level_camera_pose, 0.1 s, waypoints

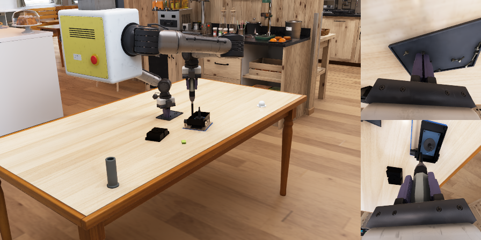R 46 506 1889, 0 100 1, 100 0 -3, 31. L -99 717 2059, 3 100 -4, 87 0 50, 2. Base. Camera 733, -1 34 94, 100 3 0
R511626722500600501600500497031 L475679765503600496587500550002 B500500500

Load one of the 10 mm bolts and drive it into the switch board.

R511627722500600501600500496000 L475680765503600495586500551000
